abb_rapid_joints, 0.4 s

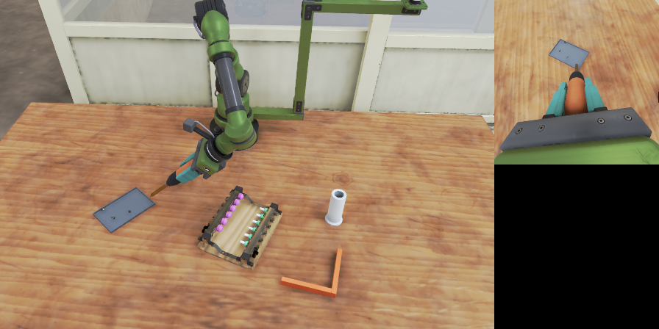R joints 17 24 30 107 -82 99 -83, 365 -95 167, -14 -68 -72, -99 8 12, 32. Camera 1109 109 884, -74 -4 -68, -6 100 0
MoveAbsJ [17.1,24.2,30.3,106.9,-82.0,98.6,-83.2], vmax, fine, tool0;
g_MoveTo 31.8;

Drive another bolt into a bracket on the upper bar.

MoveAbsJ [29.8,4.0,38.9,111.4,-48.9,85.9,-112.7], vmax, fine, tool0;
g_MoveTo 15.5;
